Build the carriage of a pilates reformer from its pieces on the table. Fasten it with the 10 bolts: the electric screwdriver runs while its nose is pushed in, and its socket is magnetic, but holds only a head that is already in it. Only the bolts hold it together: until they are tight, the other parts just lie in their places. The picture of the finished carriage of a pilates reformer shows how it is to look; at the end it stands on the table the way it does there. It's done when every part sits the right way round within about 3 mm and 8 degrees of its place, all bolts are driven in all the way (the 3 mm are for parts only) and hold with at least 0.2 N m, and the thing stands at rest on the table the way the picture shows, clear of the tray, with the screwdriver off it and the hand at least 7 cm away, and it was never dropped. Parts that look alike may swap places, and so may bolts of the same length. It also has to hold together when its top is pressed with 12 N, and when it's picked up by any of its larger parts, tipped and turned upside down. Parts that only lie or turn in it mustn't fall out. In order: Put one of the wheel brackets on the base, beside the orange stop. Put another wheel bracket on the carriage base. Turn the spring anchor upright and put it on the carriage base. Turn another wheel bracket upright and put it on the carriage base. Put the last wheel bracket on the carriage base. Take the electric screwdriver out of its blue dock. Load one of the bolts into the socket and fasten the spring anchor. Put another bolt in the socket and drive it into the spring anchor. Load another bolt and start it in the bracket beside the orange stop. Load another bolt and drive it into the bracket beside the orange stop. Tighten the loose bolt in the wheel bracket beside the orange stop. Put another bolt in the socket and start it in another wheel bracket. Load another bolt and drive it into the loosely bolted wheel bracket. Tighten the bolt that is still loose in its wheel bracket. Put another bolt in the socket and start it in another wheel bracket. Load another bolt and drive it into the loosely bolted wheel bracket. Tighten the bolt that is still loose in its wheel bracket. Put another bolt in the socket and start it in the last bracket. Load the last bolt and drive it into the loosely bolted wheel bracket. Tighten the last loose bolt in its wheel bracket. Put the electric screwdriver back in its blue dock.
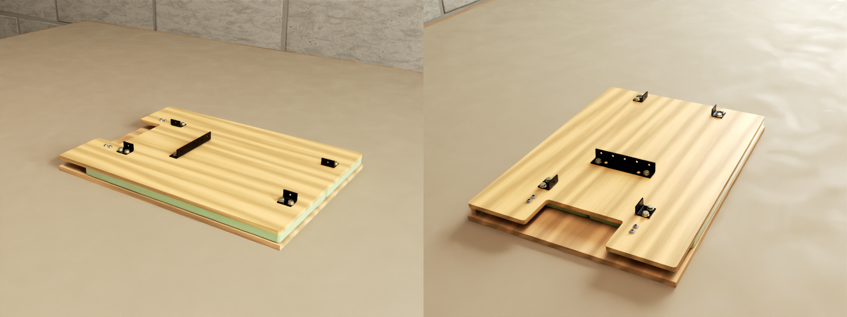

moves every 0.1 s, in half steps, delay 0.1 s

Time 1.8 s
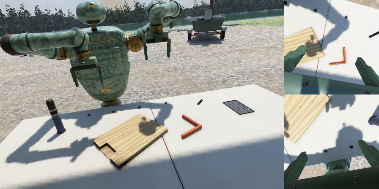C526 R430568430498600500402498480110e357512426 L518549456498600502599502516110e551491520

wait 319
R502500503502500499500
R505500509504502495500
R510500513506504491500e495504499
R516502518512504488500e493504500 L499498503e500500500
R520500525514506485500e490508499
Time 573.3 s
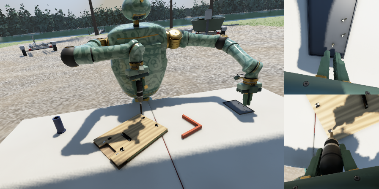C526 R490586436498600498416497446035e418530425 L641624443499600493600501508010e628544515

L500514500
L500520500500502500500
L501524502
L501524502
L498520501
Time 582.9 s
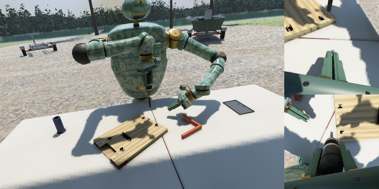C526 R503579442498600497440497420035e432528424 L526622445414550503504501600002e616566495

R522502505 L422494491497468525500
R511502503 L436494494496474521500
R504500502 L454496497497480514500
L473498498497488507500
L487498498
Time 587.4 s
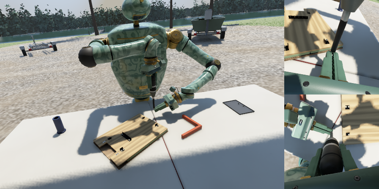C526 R507584444498600498440497420035e438532424 L508621443408533479478500598002e611577498

R498498504499506498500
R497498502499514498500
R497498499500512500500
hold
R499498498500490500500
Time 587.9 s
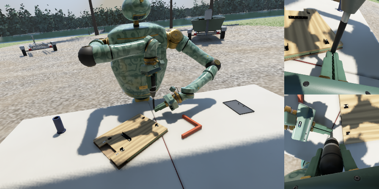C526 R507584445499600497435497424035e438531424 L508621443408533480478500598002e611577498

R500498500500474500500
R500500500498476501500
R501500502498488501500
R498498501498502501500
R498498501500514500500
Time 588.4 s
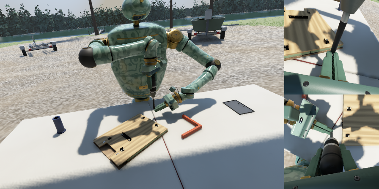C526 R507584444499600498446497416035e438533424 L508621443408533479478500598002e611577498

R498498501500514500500
hold
hold
hold
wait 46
L500498500498500501514
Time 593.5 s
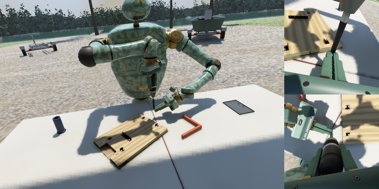C526 R507584445499600498440497420035e438531424 L508621443408533480478500598002e611577498

L500498500498500501508
hold
hold
L498500501
R501494502
R498490501 L499502503
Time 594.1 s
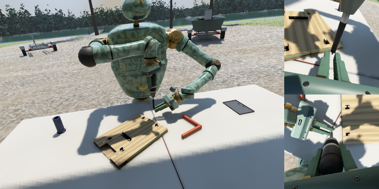C526 R507584445498600498440497420035e438531424 L508621443408533479478501598010e611578498

R496486500 L501502502
R488488496 L500498496502502499500
R475492489 L497490488501504497500
R456500482e454512497 L494480478501508495500
R443510476 L488470465501512490500
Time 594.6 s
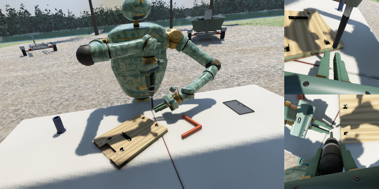C526 R504583443498600498440497420035e435530424 L508620441408534481480501598010e610577496

R444518478 L483464452502518487500
R456518482 L484466442502522485500
R472514489 L483474433501524483500
R485510495 L482486424499524482500
R495504499 L482502424499524482500
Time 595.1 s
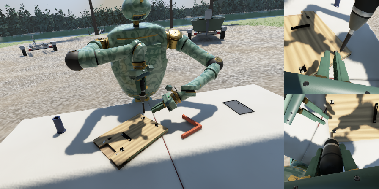C526 R492587438498600498440497420035e421535424 L504613428411545497497501600010e604570477

L482518424499524482500
L484534435498522485500
L488546446496518486500
L492548460498512489500
L493542476498506492500
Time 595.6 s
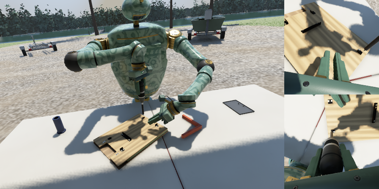C526 R491588438498600498440497420035e421536425 L499619409419557515519501598010e582568458

L494532490498502497500
L498522497
L499512498499500498500
L502506499
L501506502
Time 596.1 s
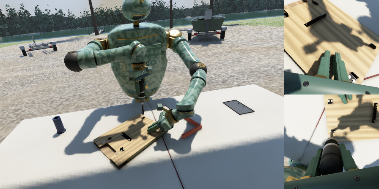C526 R491588438498600498440497420035e421536425 L498626405422559518522501597010e572570456

hold
hold
hold
hold
hold
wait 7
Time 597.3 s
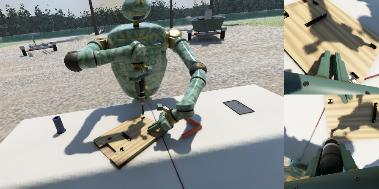C526 R491588438498600498440497420035e421536425 L498626405422560517522501597010e572570456

hold
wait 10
R500500500
R498506501
R498508504
R498508504
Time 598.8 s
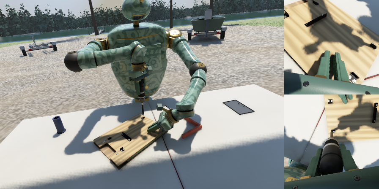C526 R491589438498600498440497420035e421536425 L498626405422560517522501597010e572570456

R499508503
R501506502
R501504502
R500504500
hold
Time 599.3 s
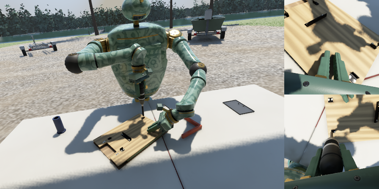C526 R491591438498600498440497420035e421538425 L498626405422560517522501597010e572570456

R500502500
R500502500
R498502501
R497502499
hold
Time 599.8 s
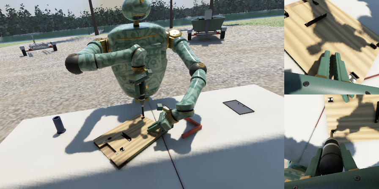C526 R491592438498600497440497420035e420539425 L498626405422560517522501597010e572570456

hold
R500502500
hold
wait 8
R497500499
hold
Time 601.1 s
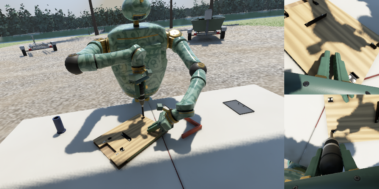C526 R491592438499600498440497420035e420539425 L498626405422560517522501597010e572570456

R499498498
hold
R499496498
hold
R500500500
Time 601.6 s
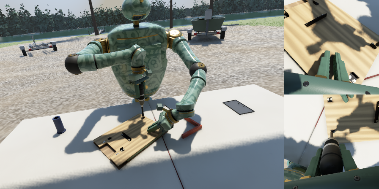C526 R491592438498600498440497420035e420539425 L498626405422560517522501597010e572570456

R502502503
hold
hold
hold
hold
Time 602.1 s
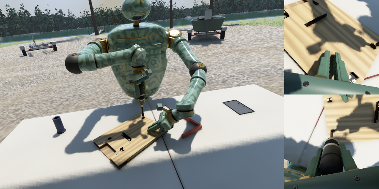C526 R491592438498600497440497420035e420539425 L498626405422560517522501597010e572570456

hold
hold
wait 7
R499500503
hold
R501500502
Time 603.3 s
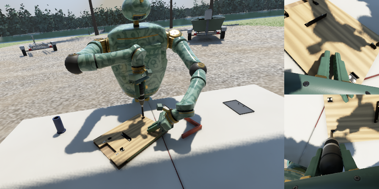C526 R491592438498600497440497420035e420539425 L498626405422560517522501597010e572570456

hold
hold
hold
R500502500
hold
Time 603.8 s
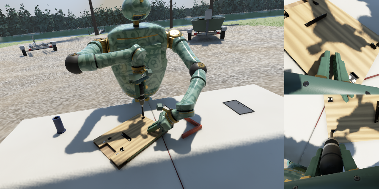C526 R491592438498600497440497420035e421539425 L498626405422560517522501597010e572570456

hold
R500502500
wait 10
R501502497
R501500497
R502500499
R501502502
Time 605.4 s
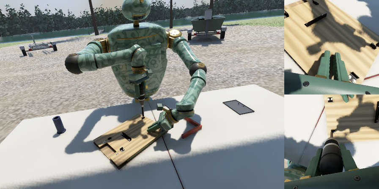C526 R491592438498600498440497420035e420539425 L498626405422560517522501597010e572570456

R499500503
R498500504
R497502502
R497500499
hold
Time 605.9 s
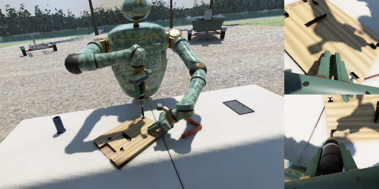C526 R491592439499600497440497420035e420539425 L498626405422560517522501597010e572570456

R498500497
R500500496
R502500496
R506500499
hold
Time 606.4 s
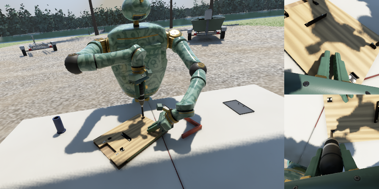C526 R491592438498600498440497420035e420539425 L498626405422560517522501597010e572570456

R502498503
hold
R500498504
R498498504
R497496502
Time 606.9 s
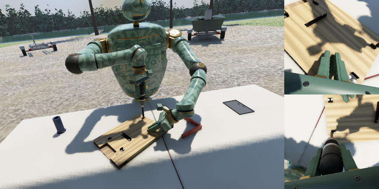C526 R491592438498600497440497420035e421539425 L498626405422560517522501597010e572570456

R496498500e495510503
R499500498
R503500498
hold
hold
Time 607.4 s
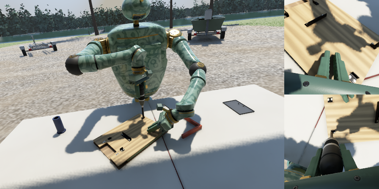C526 R491593438498600498440497420035e420540425 L498626405422560517522501597010e572570456

hold
hold
hold
hold
hold
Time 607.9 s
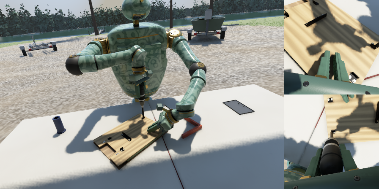C526 R491593438498600498440497420035e421540425 L498626405422560517522501597010e572570456

hold
hold
hold
hold
hold
hold
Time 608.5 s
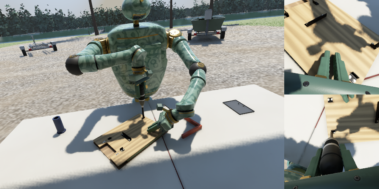C526 R491593438498600498440497420035e421540425 L498626405422560517522501597010e572570456

R498498501
R498500501
R498502501
R498502501
R500502500
R500506500
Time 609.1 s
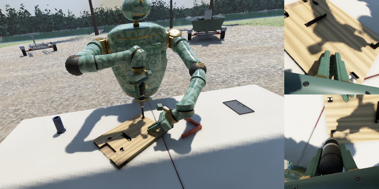C526 R491593438499600497440497420035e420541425 L498626405422560517522501597010e572570456

hold
R498506501
hold
R500506500
hold
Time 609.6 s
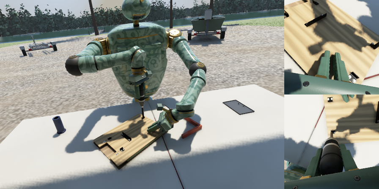C526 R491594438499600497440497420035e420541425 L498626405422560517522501597010e572570456

hold
hold
R498506501
hold
hold
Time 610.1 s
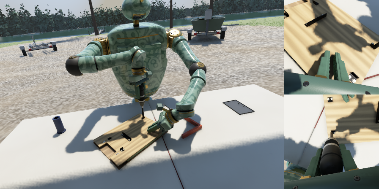C526 R491594438499600497440497420035e420541425 L498626405422560517522501597010e572570456

hold
R500504500
hold
hold
hold
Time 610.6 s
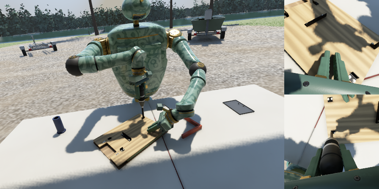C526 R491594438498600497440497420035e420541425 L498626405422560517522501597010e572570456

hold
R498504501
hold
hold
hold
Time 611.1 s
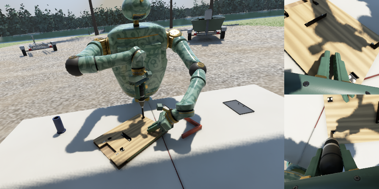C526 R491594438499600497440497420035e420541425 L498626405422560517522501597010e572570456

hold
hold
hold
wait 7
R498506501
R500506500
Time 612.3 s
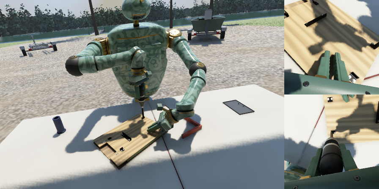C526 R491594438499600497440497420035e420541425 L498626405422560517522501597010e572570456

R500506500
R500506500
hold
hold
hold
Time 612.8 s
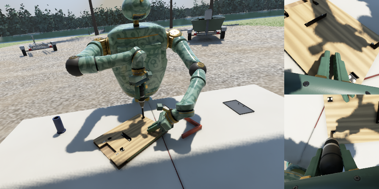C526 R491595438498600497440497420035e420542425 L498626405422560517522501597010e572570456

R498506501
R498508501
hold
hold
hold
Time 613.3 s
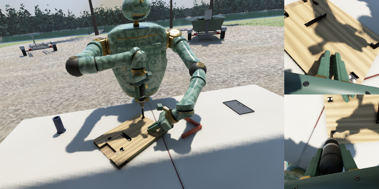C526 R491595438499600497440497420035e420542425 L498626405422560517522501597010e572570456

hold
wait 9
R498504501
R498500501
R500494500
R500488500
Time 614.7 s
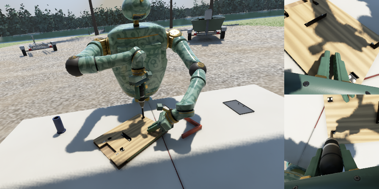C526 R491594438499600497440497420035e420542425 L498626405422560517522501597010e572570456

R497480499
R496470498
R496472493
R495478491
R493484492
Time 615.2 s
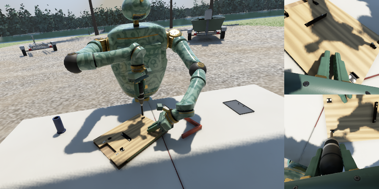C526 R490589437498600498440497420035e419537425 L498626405422560517522501597010e572570456

R494492494
hold
R499498498
hold
hold
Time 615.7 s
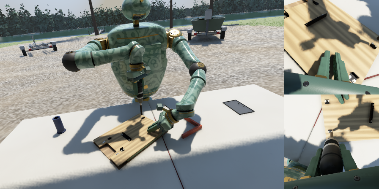C526 R489588436498600498440497420035e418536425 L498626405422560517522501597010e572570456

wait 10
R500500500
R501504502
R499508503
R498510501
R498512501
R499512503
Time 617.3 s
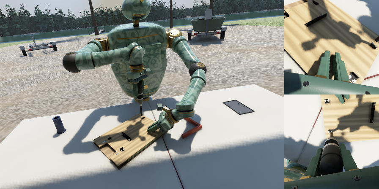C526 R489590436498600498440497420035e418537425 L498626405422560517522501597010e572570456

R499508503
R498504501
R500502500
R500502500
R501502502
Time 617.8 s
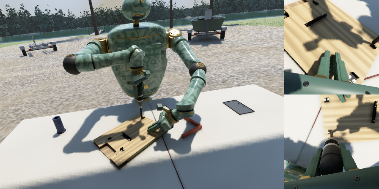C526 R489593436498600498440497420035e418539425 L498626405422560517522501597010e572570456

hold
R498502501
R497504499
R499506498
R502508499
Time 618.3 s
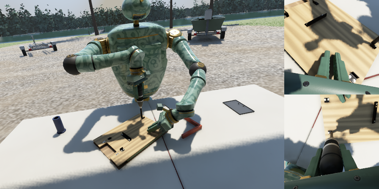C526 R489593436499600497440497420035e417540426 L498626405422560517522501597010e572570456

R502508499
R500508500
R501508502
hold
R500506500
